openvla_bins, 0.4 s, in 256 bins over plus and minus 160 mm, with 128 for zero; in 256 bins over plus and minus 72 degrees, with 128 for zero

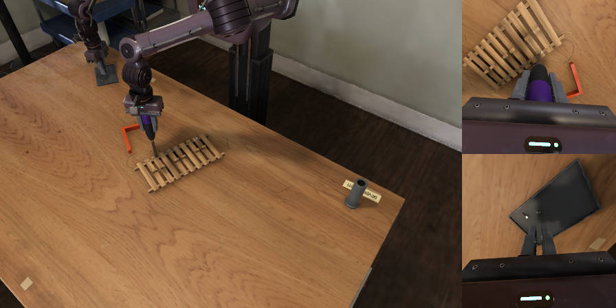R -575 -377 1553, 6 68 74, 23 -73 65, 8. L -271 -89 1136, -1 67 74, -99 -10 7, 31. Base. Camera 964, 1 -66 -75

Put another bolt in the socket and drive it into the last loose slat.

125 133 133 128 137 138 21 127 131 131 128 128 128 0 128 128 128
